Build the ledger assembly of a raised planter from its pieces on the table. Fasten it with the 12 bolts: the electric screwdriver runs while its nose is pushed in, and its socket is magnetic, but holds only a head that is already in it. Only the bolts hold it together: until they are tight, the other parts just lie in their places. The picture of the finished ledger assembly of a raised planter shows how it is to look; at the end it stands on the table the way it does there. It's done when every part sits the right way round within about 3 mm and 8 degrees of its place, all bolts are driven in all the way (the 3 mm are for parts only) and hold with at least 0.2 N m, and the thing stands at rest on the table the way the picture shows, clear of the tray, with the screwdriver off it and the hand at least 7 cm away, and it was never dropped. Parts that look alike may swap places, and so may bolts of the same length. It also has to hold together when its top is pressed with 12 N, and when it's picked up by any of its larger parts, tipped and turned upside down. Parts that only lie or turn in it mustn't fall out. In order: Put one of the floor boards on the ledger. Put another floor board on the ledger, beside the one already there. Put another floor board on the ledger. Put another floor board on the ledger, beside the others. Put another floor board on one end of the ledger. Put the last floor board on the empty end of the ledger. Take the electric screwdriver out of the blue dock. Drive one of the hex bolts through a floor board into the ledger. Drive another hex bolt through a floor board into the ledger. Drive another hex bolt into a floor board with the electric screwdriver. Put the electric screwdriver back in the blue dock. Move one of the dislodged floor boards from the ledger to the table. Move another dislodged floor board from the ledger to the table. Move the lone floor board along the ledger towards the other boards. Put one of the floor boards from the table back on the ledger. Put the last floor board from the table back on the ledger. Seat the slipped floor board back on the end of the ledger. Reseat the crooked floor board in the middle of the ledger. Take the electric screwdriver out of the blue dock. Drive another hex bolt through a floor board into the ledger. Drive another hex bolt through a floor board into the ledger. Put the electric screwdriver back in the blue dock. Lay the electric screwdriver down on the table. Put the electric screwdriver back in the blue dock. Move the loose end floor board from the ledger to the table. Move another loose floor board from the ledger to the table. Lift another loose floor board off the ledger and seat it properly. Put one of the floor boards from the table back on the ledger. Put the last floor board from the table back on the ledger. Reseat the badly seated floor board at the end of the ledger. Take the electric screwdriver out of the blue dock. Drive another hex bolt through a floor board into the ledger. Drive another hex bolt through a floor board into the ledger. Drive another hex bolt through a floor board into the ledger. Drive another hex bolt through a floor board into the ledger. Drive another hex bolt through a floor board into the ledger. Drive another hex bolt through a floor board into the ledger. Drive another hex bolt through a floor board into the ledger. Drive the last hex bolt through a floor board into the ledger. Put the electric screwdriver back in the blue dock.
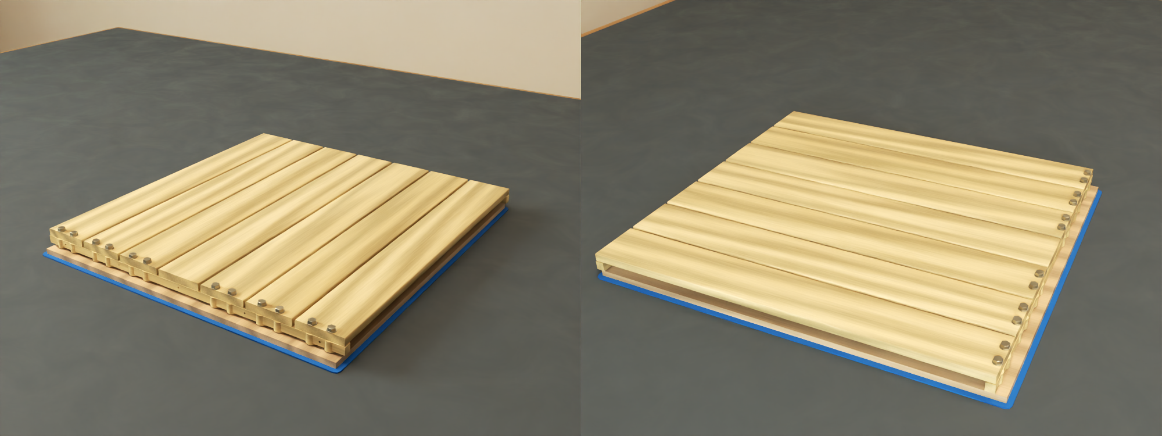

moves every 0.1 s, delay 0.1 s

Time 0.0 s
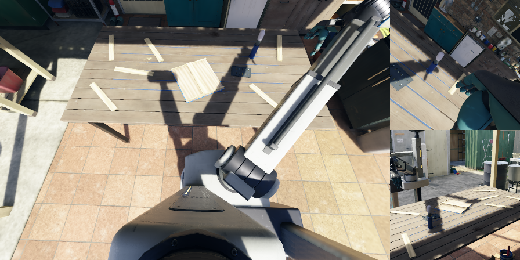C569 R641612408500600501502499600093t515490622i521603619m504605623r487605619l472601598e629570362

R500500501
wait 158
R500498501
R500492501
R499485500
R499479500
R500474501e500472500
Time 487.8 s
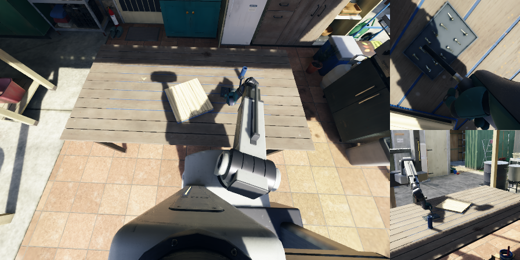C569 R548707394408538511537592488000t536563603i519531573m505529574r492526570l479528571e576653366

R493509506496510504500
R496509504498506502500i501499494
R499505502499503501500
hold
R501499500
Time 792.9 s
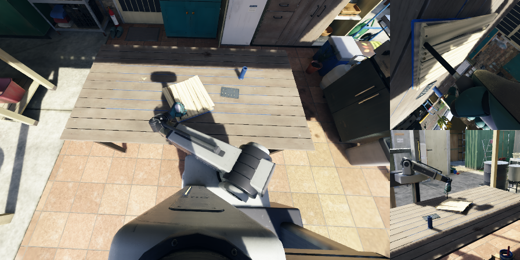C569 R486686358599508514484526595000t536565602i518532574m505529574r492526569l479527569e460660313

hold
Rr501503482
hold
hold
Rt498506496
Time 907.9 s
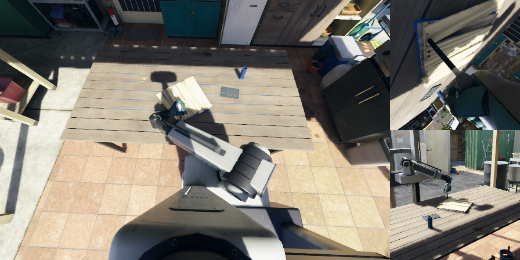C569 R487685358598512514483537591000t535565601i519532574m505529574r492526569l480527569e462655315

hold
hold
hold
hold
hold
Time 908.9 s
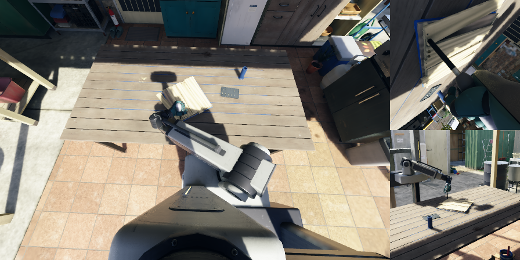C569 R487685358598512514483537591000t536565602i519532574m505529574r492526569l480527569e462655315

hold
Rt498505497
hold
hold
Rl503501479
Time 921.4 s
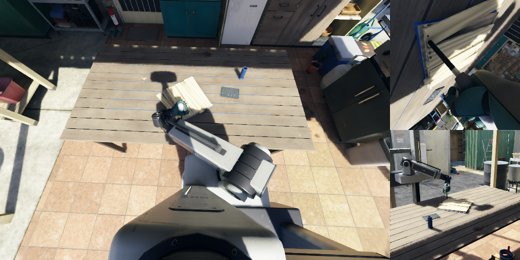C569 R494689355598518513481539590000t536565602i519532574m505529574r492526569l480527568e470656312

hold
hold
hold
hold
hold
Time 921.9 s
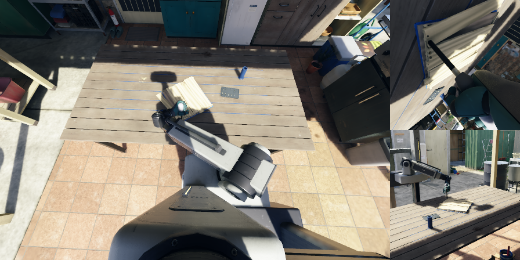C569 R494689355598518513481539590000t536565602i519532574m505529574r492526569l480527568e470656312

hold
hold
hold
hold
hold
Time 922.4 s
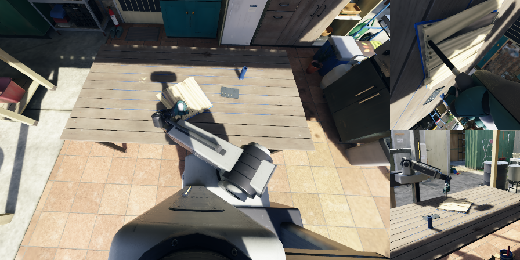C569 R494689355598518513481539590000t536565602i519532574m505529574r492526569l480527568e470656312

Rl503502481
hold
hold
hold
hold
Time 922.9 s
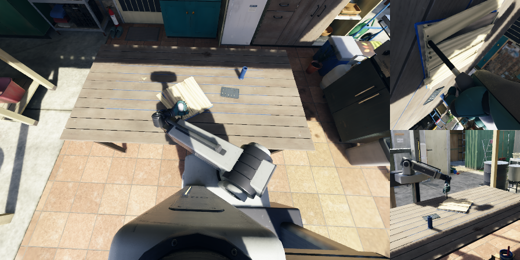C569 R494689355598518513481539590000t536565602i519532574m505529574r492526569l480527568e470656312

R502501502
Rl502501481
R501502501t498504498
hold
R501502501
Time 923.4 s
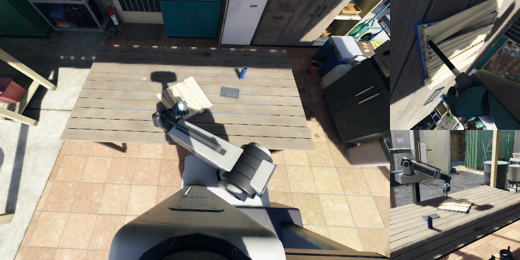C569 R490686359597519513480539590000t536565602i519532574m505529574r492526569l479527568e466652315

R501503501
R500503502
R500503502
R501503501
R501500501500500500500
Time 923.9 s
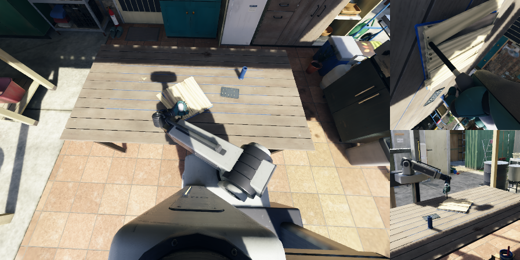C569 R490686358597518515479538590000t536565602i519532574m505529574r491526569l479527568e466653314

hold
Rl503502482
hold
hold
Rt498502499i501499499
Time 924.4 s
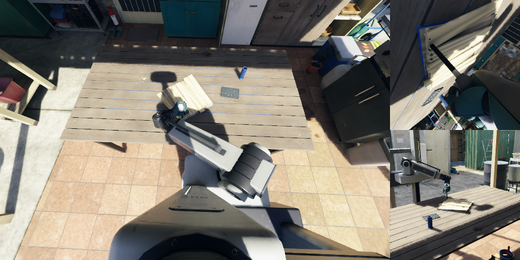C569 R490686359597518515479538590000t536567601i519532574m505529574r491526569l479527568e466653315

R501501502
Ri501498499
R501503502t498501499l504502482
hold
Ri501499498
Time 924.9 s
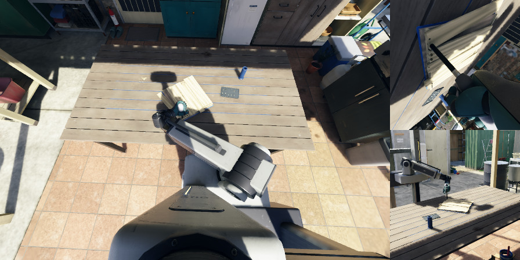C569 R490686359597518514480538590000t535566601i519532574m505529574r491526569l479527568e466653315

R502503502t498502500i501499498
Rt498501500
Rt499500500r501503483
R504502501
Ri501499497
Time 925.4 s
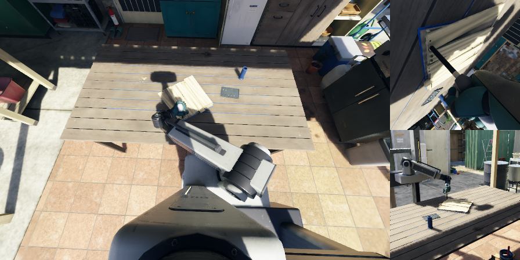C569 R494690356598516515480539590000t536564602i519531574m505529574r491526569l479527568e470657312

hold
hold
hold
hold
hold
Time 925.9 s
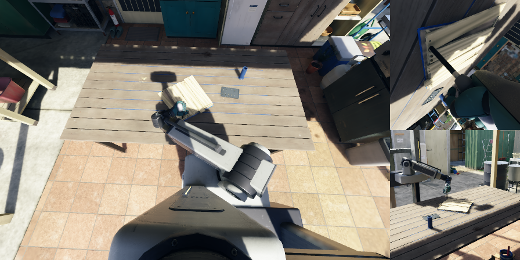C569 R493690355598516514481540590000t536564602i519531574m505529574r491526570l479527568e469657312

Ri501499497
Rt498502499r502503483
hold
R506503500t497502499
R506504500t497503499i501499496
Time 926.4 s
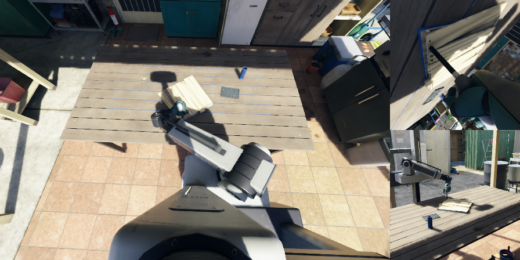C569 R493690355598516513482540590000t536564602i519531574m505529574r492526569l479527568e469657312

hold
hold
Rr501503483
Rt497503499
Rl503502483
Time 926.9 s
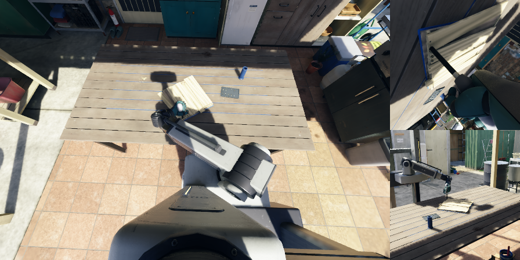C569 R493690355598516512482541590000t535565602i519531574m505529574r492526569l479527567e469657313

hold
Ri501500496
hold
Rt497504498
Rr500503483
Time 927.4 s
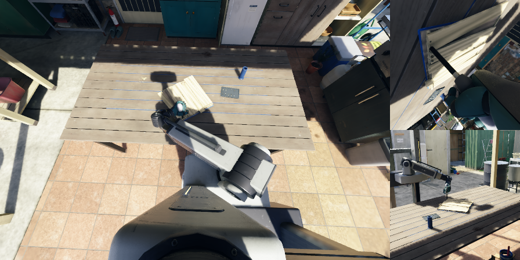C569 R493690355598516512482541590000t535565602i519532574m505529574r492526569l479527567e469657313

hold
hold
hold
Rt497503498i501499495
hold
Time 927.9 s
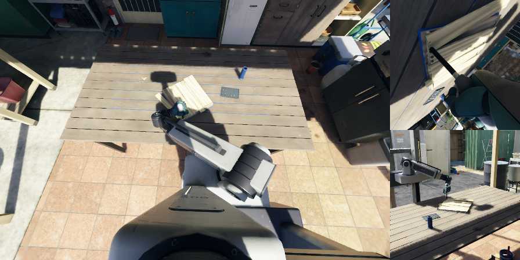C569 R494690355598517513481540590000t535565602i519532574m505529574r492525570l479527567e469657312

Ri501498495
Rt497503498
hold
hold
hold
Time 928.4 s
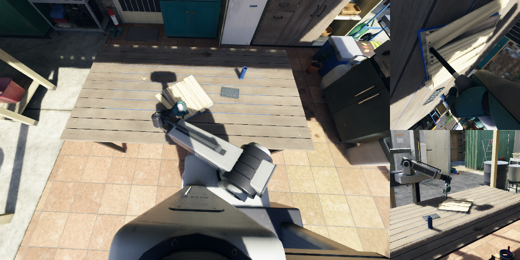C569 R494690355598517513481540590000t534565601i519532574m505529574r492525570l479527567e469657312

Rl504502483
hold
hold
hold
hold
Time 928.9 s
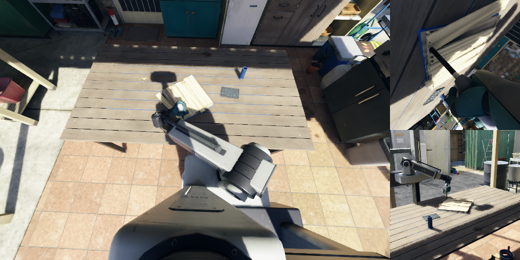C569 R494690355598517513481540590000t534565601i519532574m505529574r492525570l479527567e469657312

hold
hold
Rr501503484
hold
Ri502499495l503502483
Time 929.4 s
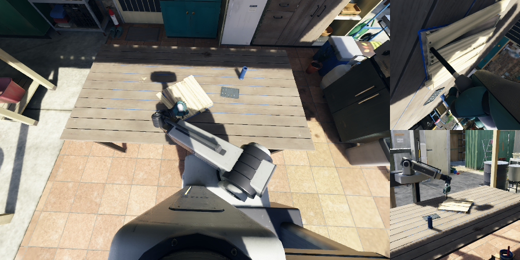C569 R494690355598517513481540590000t534565601i519532574m505529574r492525570l479527567e469657312

hold
hold
Rt498503499
hold
hold
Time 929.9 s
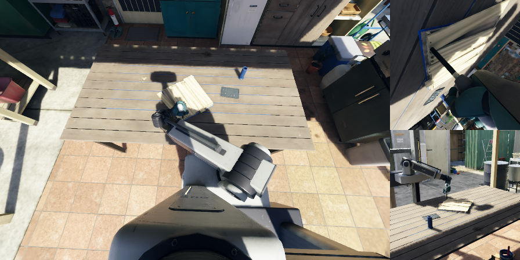C569 R494690355598517513481540590000t535565602i519532574m505529574r492526570l479527567e469657312

hold
hold
hold
Rt498504498i501498494
hold
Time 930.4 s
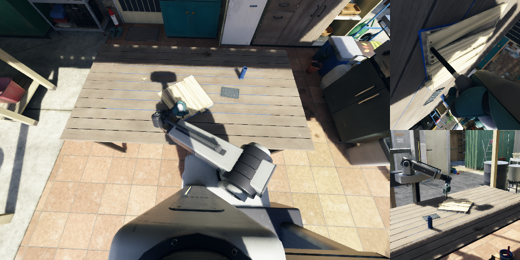C569 R494690355598517513481540590000t535565602i519532574m505529574r492526570l479527567e470657312

hold
Rt498504498r500503484
hold
hold
hold
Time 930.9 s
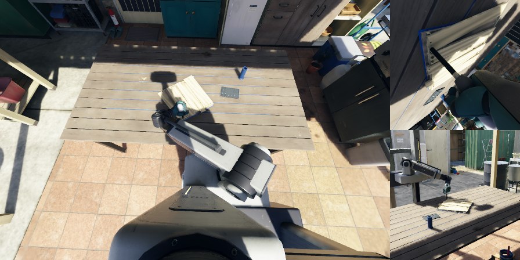C569 R494690355598517513481540590000t535565602i519531574m505529574r492526570l479527567e470657312

Rt499504497
Ri501499494
hold
hold
hold
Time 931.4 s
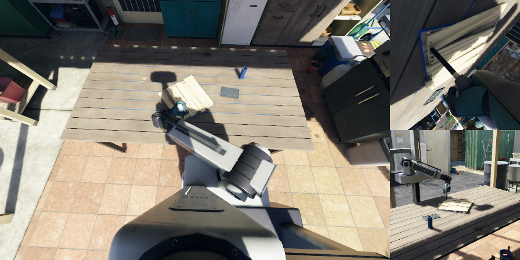C569 R494690355598517513481540589000t536565601i519531573m505529574r492526570l479527567e469657312

hold
hold
hold
hold
hold
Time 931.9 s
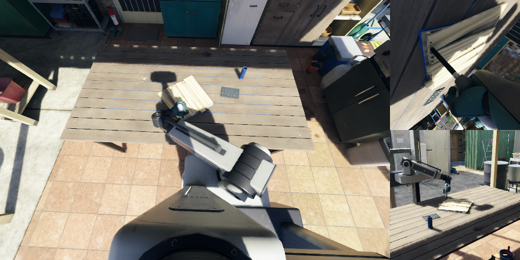C569 R494690355598517513481540589000t536565601i519531573m505529574r492526570l479527567e469657312

hold
hold
hold
hold
Rt498503499
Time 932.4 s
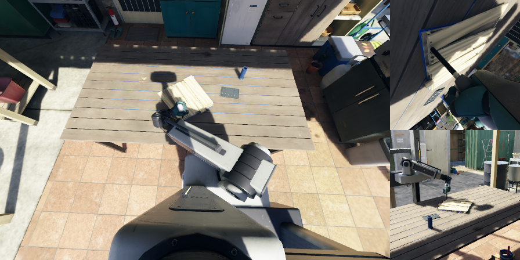C569 R494690355598517513481540589000t536565601i519531573m505529574r492526570l479527567e469657312

hold
hold
hold
hold
hold
